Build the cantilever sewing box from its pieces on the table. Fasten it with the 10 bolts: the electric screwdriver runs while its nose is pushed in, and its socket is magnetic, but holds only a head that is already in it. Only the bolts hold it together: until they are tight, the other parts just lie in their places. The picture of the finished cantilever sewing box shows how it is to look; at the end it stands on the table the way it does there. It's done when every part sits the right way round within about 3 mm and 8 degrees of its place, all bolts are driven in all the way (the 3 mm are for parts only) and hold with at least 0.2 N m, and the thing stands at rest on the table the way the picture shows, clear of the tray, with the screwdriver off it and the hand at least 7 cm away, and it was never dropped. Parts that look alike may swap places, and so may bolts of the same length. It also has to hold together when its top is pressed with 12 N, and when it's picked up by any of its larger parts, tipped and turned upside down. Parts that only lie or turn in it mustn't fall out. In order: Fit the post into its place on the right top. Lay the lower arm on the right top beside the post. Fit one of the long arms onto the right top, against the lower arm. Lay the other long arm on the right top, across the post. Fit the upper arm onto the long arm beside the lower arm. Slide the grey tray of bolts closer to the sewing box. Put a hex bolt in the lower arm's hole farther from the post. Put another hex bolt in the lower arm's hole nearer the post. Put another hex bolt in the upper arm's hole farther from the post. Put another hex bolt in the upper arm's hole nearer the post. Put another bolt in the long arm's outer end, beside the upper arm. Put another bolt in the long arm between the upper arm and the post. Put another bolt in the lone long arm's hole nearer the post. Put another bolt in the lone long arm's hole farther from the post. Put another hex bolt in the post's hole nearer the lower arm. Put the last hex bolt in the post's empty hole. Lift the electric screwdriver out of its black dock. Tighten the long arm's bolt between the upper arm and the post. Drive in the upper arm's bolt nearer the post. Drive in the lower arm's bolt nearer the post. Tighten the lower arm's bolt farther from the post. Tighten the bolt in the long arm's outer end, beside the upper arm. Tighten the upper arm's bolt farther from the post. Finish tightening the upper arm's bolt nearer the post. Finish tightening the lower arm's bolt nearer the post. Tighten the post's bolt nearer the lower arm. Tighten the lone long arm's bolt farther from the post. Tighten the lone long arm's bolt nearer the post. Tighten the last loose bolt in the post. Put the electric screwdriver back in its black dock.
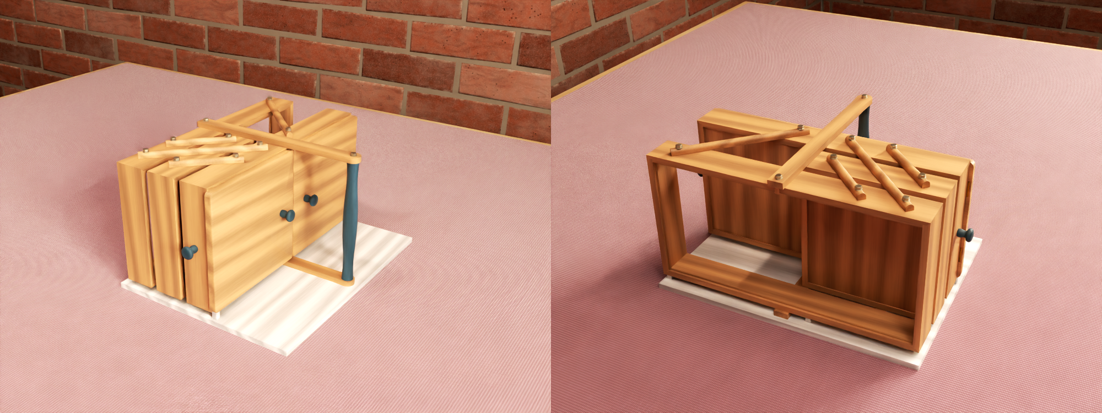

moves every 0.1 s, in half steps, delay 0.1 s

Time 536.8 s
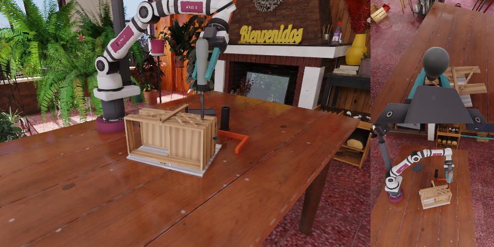C521 R512526409469577445414502551029

R503506499
R503494499
R503472499
R500466500
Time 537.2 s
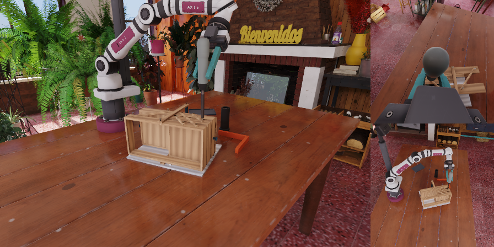C521 R512525410468577445414500552029

R500474500499500502500
R500488500498500503500
R499498502
R497500501499500502500
